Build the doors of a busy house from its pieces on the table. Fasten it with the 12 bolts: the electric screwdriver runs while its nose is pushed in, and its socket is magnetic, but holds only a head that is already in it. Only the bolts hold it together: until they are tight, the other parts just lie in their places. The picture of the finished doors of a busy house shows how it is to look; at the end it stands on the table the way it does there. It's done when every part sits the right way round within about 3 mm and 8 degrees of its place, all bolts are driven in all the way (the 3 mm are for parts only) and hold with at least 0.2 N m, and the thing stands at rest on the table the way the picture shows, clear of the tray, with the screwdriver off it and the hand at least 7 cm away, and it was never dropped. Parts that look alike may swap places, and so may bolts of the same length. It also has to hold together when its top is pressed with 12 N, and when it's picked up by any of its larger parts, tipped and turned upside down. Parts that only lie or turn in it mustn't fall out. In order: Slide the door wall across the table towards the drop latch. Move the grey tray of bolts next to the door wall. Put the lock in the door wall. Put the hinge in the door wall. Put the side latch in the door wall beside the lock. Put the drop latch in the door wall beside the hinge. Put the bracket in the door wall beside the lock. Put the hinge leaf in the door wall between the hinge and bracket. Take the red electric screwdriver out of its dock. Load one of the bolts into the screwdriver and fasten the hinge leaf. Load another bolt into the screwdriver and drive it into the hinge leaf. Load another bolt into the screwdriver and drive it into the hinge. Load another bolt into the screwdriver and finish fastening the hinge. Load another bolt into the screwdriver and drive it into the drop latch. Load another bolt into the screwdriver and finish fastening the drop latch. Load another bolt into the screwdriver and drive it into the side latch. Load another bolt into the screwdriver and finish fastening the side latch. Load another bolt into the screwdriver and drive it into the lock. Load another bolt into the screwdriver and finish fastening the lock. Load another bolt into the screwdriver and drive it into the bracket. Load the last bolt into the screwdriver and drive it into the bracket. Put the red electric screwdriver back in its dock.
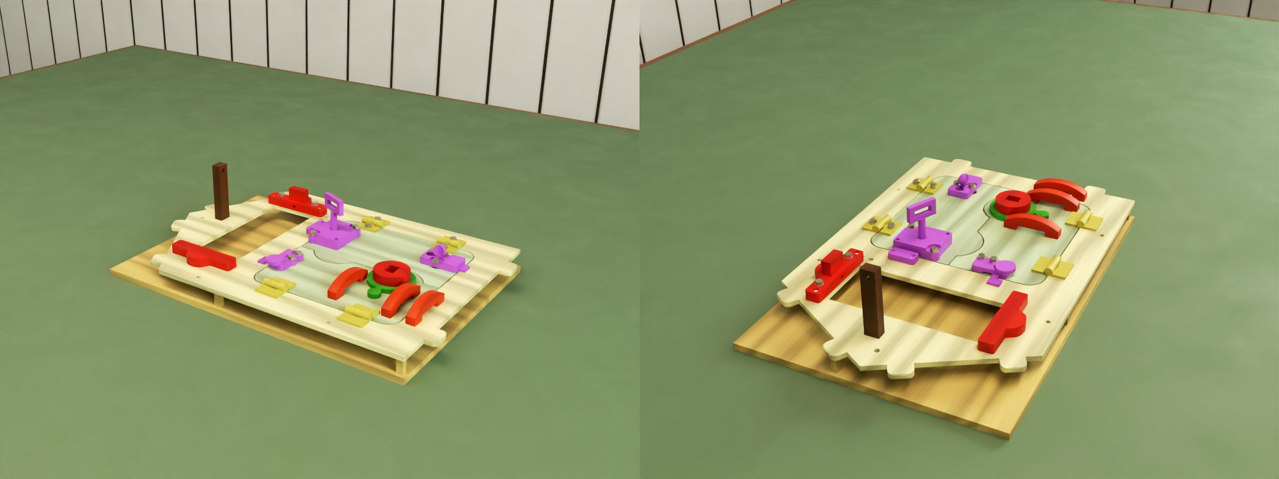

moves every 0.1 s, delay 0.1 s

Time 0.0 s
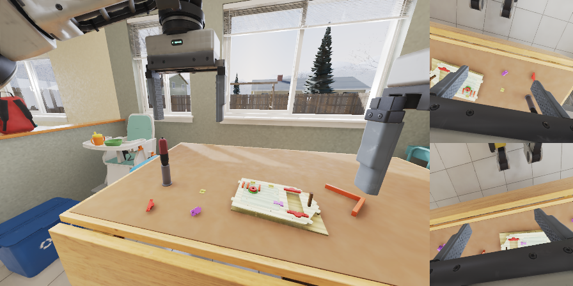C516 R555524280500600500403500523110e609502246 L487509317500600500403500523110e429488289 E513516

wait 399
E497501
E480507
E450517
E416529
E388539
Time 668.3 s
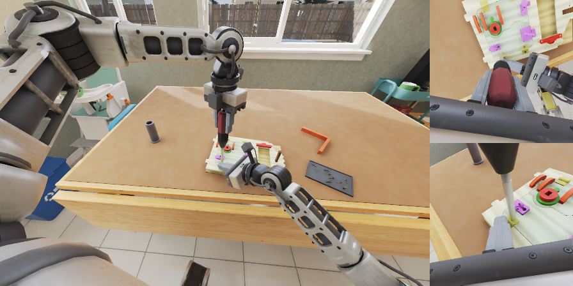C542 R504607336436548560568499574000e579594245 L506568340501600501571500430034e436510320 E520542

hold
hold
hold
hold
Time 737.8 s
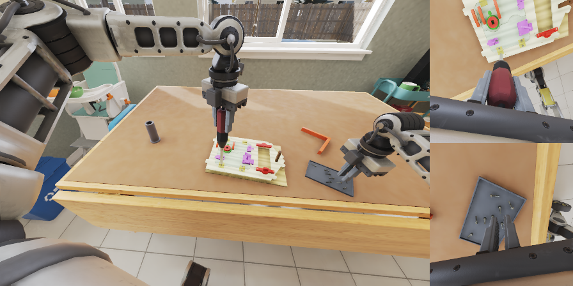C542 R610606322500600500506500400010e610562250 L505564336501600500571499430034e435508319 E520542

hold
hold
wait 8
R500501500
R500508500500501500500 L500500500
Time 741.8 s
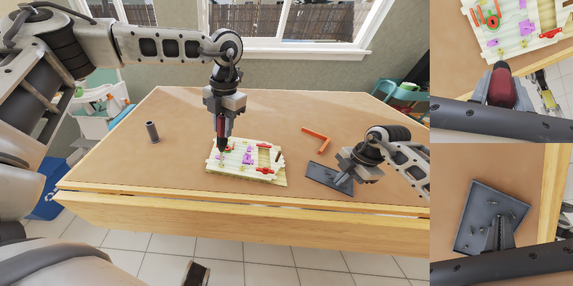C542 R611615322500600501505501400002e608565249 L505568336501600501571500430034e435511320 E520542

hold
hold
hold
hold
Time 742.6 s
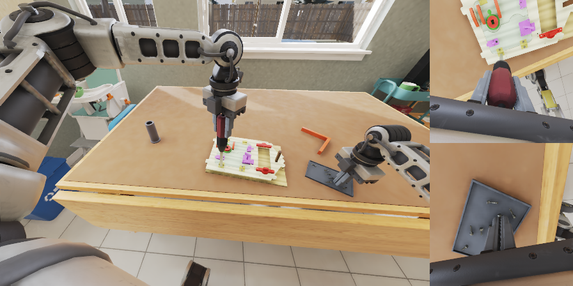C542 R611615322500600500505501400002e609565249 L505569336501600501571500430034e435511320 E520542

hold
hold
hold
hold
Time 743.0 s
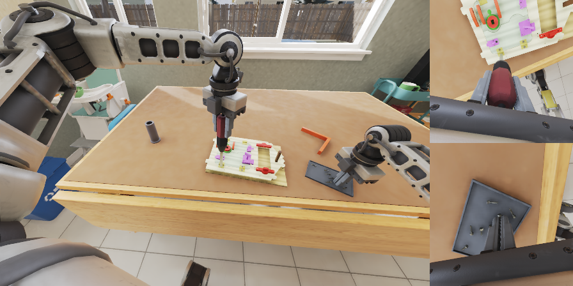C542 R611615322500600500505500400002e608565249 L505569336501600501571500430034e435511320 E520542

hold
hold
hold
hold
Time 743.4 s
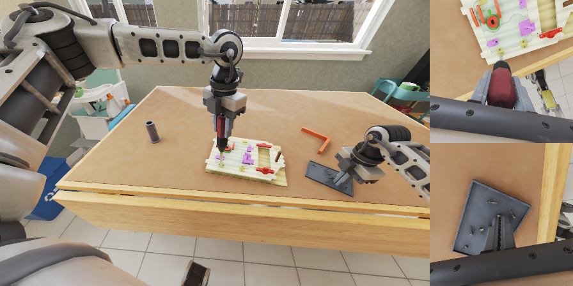C542 R611615321500600500505500400002e608565249 L505569336501600501571500430034e435511320 E520542

hold
hold
R500495500
R499484500 L499504500
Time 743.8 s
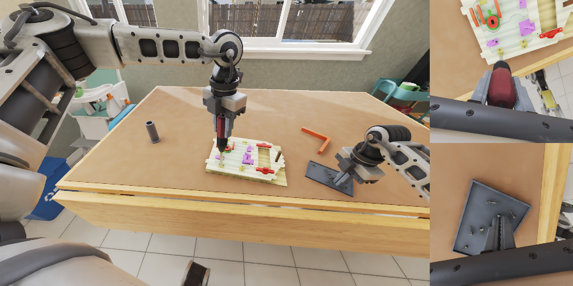C542 R611615321500600500505500400002e608565249 L505569336501600501571500430034e435511320 E520542

R491475502501493501500
R478473504504482504500 L499505500
R466475506506471506500
R457480507508464508500
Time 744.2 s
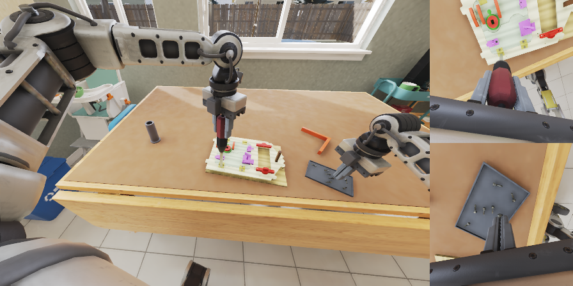C542 R604604322496600504523505403002e610563249 L505569336501600501571500430034e435511320 E520542

R452484507509460508500
R451485506510459508500e494505506 L500505500
R450487506511459507500 Le501499499
R449491507513459507500
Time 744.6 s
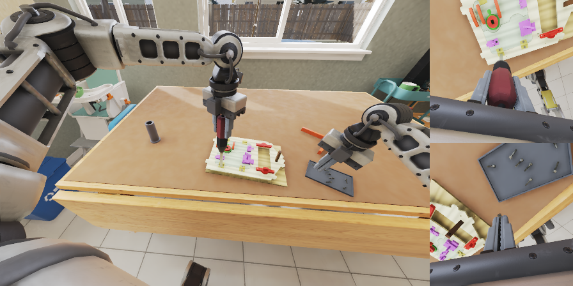C542 R580596325478597512577524441002e608564252 L505569336501600501571500430034e435510319 E520542

R449493507515460506500
R450496506517461505500
R450499506519462505500
R450502506520462505500 L499505500
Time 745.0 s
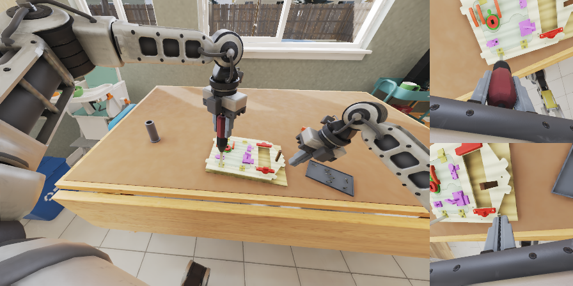C542 R561594328464592517593537493002e605566254 L505569336501600501571500430034e435510319 E520542

R450505507522463504500
R450506507523464503500
R450507507525465502500
R450510507526466502500
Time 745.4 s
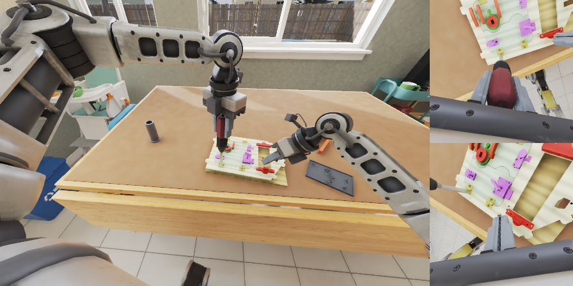C542 R539595330449583521577533555002e599570257 L505569336501600501571500430034e435510319 E520542

R453512506525469502500
R458513505523473502500 L499505501
R468513504519479501500
R478515503513485501500 L500505501
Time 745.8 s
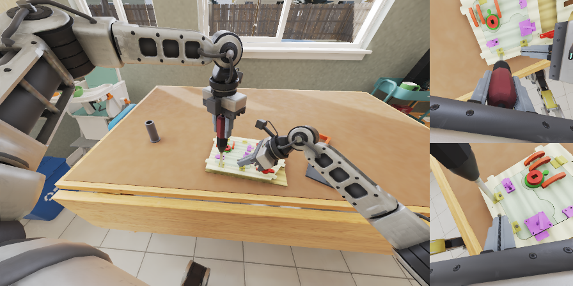C542 R519601333436573524543508590002e591576259 L505569336501600500572499430035e435510319 E520542

R489514502507492501500 L500505500
R497513500502497500500
R501510500 L499506500
R501508500
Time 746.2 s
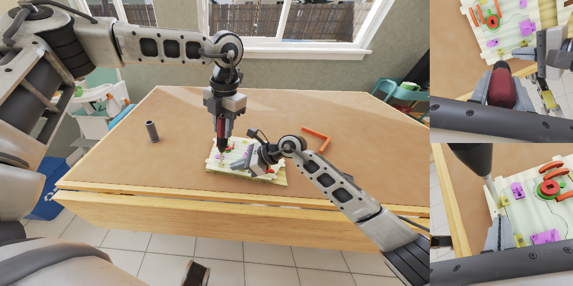C542 R515607333433571524534500594002e587579259 L505569336501600500571500430035e435510319 E520542

R500505500
hold
hold
hold
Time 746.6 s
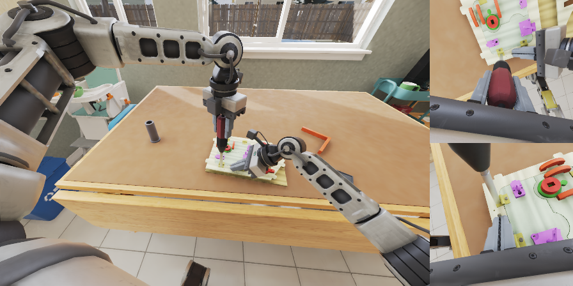C542 R515607333433571524534500594002e587579258 L505569336501600501571500430035e435510320 E520542

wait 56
L499504500
L499500500
L499494500
L500490500
R501503500 L500482501
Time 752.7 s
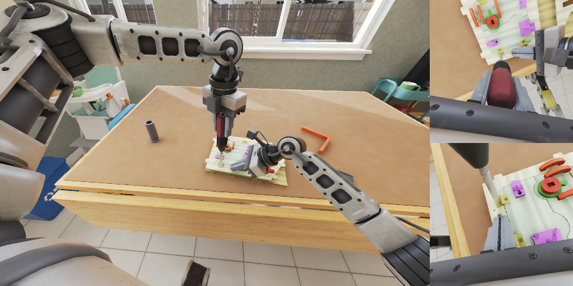C542 R515607333433570524533500594002e587579258 L505568336501600501571499430035e435509319 E520542

L501471501500500500500
L501473502500500499500
L500485501
R501499499
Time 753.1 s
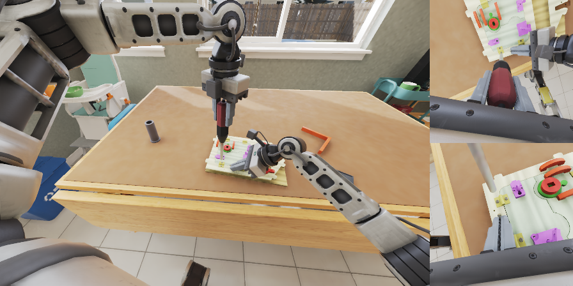C542 R515607333433570524533500594002e587579258 L505558337501600500571499430035e435506318 E520542

R503491498
R506480502e502494503 L500496508499500496500
R510473509 L499489524496500488500
R512472519 L497486538493500482500
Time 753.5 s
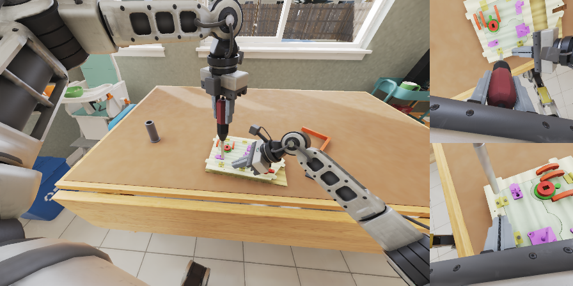C542 R517602334433571524534500594002e588578259 L505557339506600499571495430035e434506318 E520542

R515473529 L498489544492500479500
R516481535 L499493544493500478500
R516497536 L499496540494499480500
R514510533 L500501530495499484500
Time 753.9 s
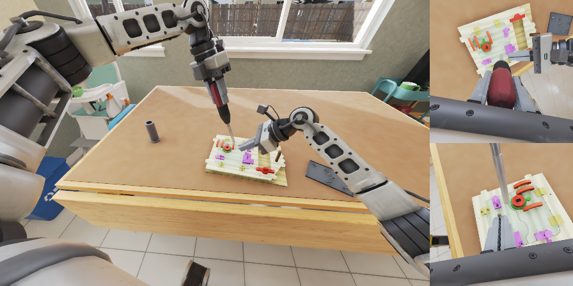C542 R524593346433571523533501594002e586570267 L504553358536592487565465432035e430514319 E520542

R512513525 L504508514497500491500
R508510516 L505510503
R503505507 L503505499500500499500
hold
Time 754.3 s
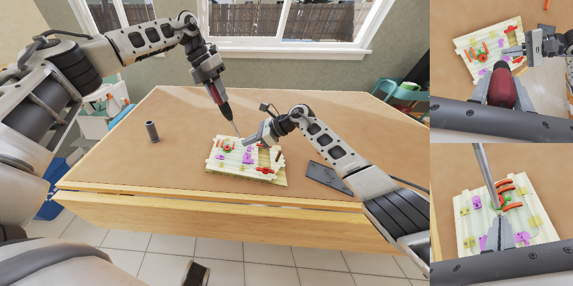C542 R528597356433571523533500594002e580565273 L506556364547587484560455434035e431520321 E520542

L500499499
hold
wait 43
L501500500
L503502500
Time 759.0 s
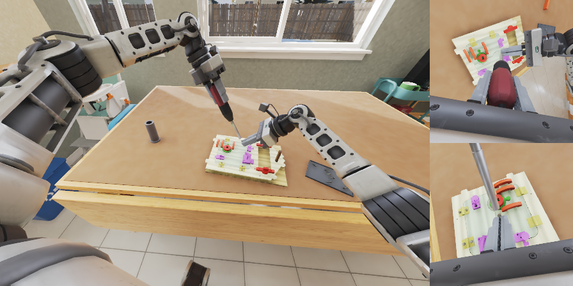C542 R528597356434571524534500594002e580565273 L506556363547587484560455434035e431520321 E520542

L504503500
R501499500 L505503499
L504502499
R500499500 L502502499
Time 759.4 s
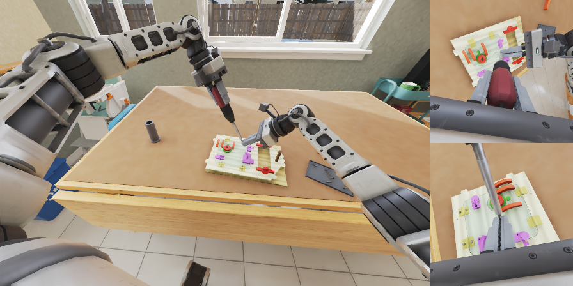C542 R528597356434571524534500594002e580565273 L507558363547587484560455434035e432521321 E520542

L500502500
L500502500
L499502500
L498502499
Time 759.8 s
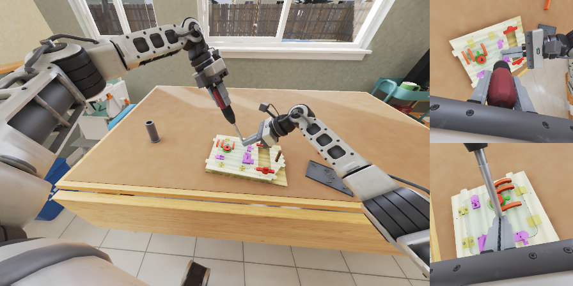C542 R528597356434571523534500594002e580565273 L508559363547587484560455434035e432521321 E520542

L497502499
R500498500501500501500 L498502500
R500498501502500505500 L500502500
R499498501504500509500 L502501499
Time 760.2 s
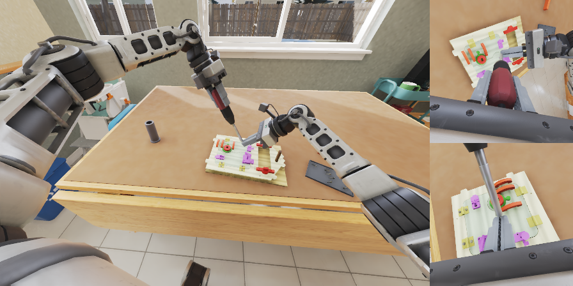C542 R528598356434571524534500594002e580565273 L507560363548586484560454434035e431522321 E520542

R498498501505500511500 L503500498
R498498500505500512500
R499499500503500508500 L502501499
L503503499
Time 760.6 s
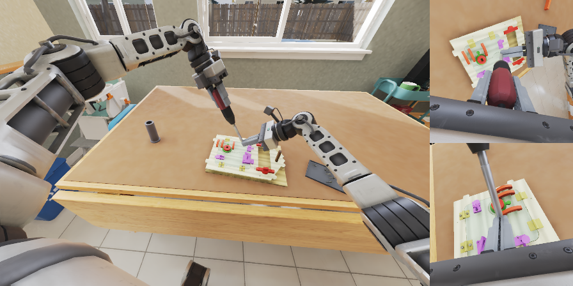C542 R527598356424559528534499594001e580570270 L508560363547587484560455434035e431521321 E520542

L504503499
L504503498
hold
hold
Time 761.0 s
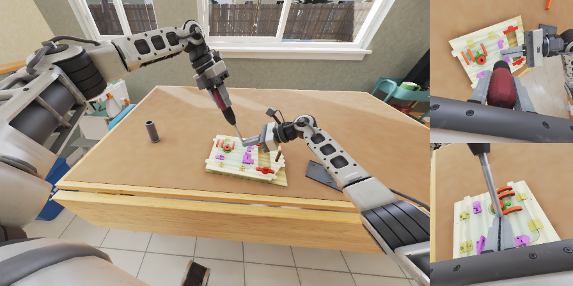C542 R528598356423558528534499594002e581570270 L509560363547587484561455434035e432522321 E520542

L500500500
L498497501
L497497501
hold
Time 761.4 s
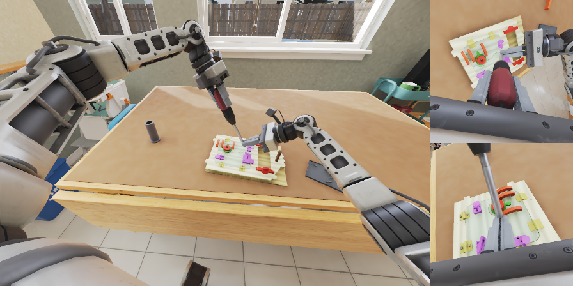C542 R528598356423557528534499594001e580570270 L508560363547587484560455434035e432522321 E520542

R500499500500500501500
hold
hold
hold
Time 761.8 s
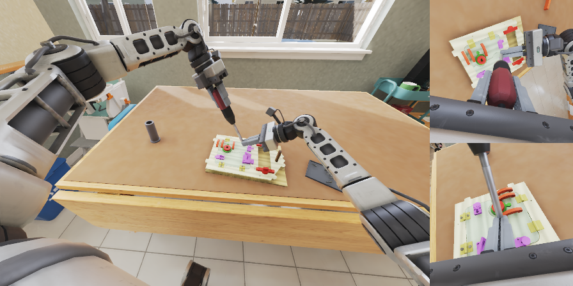C542 R527597356423557528534500594001e580570270 L508560363547587484560455434035e432522321 E520542

hold
hold
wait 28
R500500500500500500514
R500500500500500500509
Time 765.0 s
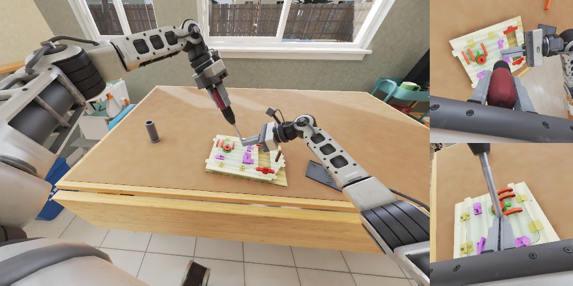C542 R527597356423557528534500594001e580570270 L508560363547587484560455434035e432522321 E520542

hold
hold
hold
R505497498 L498493500
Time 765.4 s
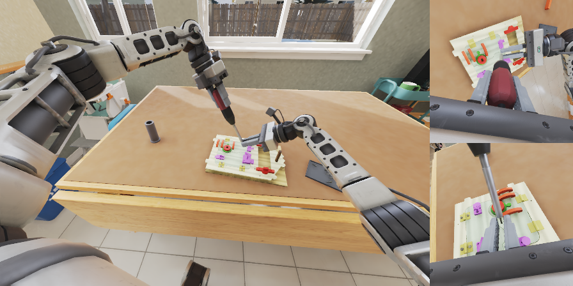C542 R527597356423557528534500594010e580570270 L508560363547587484560455434035e432522321 E520542

R511492495 L495487502
R506487491500505500500 L494485497502500505500e500485497
R492484486501511501500 L495487488505500513500
R479486482501516501500e512521476 L498491477508500521500
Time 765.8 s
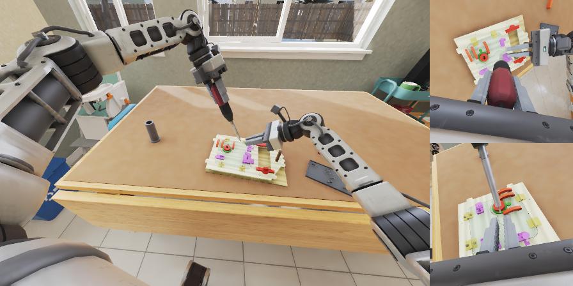C542 R529593354424557532539499592010e584571267 L506556362542590486563460433035e432518321 E520542

R470491482501519502503 L500496470510500526500
R466500482502520503500 L501505472509501525500
R468510482502519503487 L500512479506500519500
R471517484502517504500 L499516488503500510500
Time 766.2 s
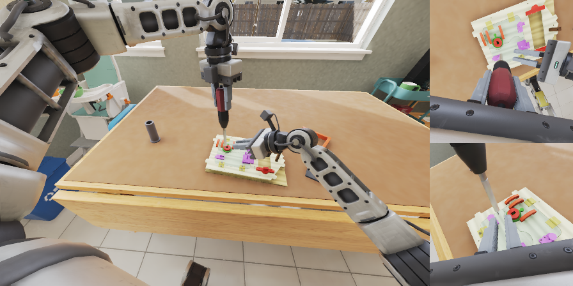C542 R515592345437553556566499575012e586583255 L506557350504600500571497430035e439507319 E520542

R474520486502515504500 L500515496
R480517489502512503500 L500510499500500500500
R487513493502509502500 L500503500
R493508496501505501500
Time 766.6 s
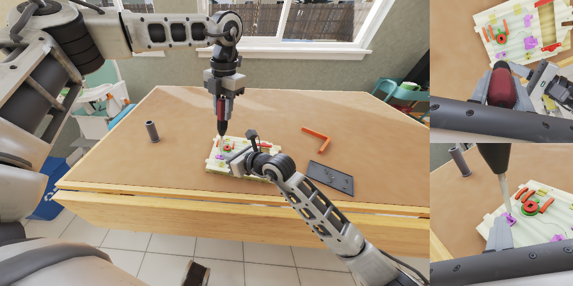C542 R507599340445549568578500563000e579592248 L506562349501600501571499430035e439508319 E520542

R497503498500502500500
hold
hold
hold
hold
